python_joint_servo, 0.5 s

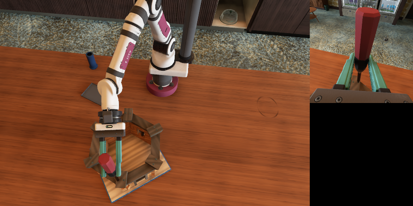R joints 20 20 107 97 33 51, 567 -93 318, 89 15 -42, 17 -99 0, 30. Camera 707 46 936, -53 -6 -85, -12 99 0
arm.servo_j([0.357, 0.344, 1.859, 1.687, 0.569, 0.887])
arm.gripper.move(0.030)

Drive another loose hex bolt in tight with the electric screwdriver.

arm.servo_j([0.360, 0.347, 1.881, 1.724, 0.580, 0.836])
arm.gripper.move(0.000)
